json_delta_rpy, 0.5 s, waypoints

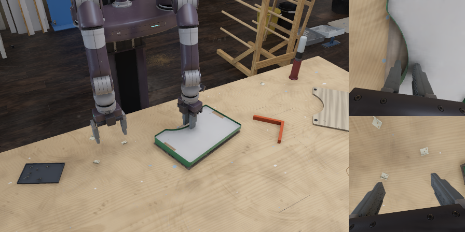R 463 -267 103, 0 0 -100, 0 100 0, 94. L 484 58 47, 0 0 -100, 96 28 0, 26. Base. Camera 1370 -464 899, -70 36 -62, 46 89 -1

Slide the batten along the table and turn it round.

{"right": {"rotation": {"roll": -0.1, "pitch": 0.0, "yaw": 0.0}}, "left": {"position": {"x": -0.1, "y": -0.6, "z": 0.1}, "rotation": {"roll": 0.0, "pitch": 0.1, "yaw": 0.4}, "grip": 0.00}}
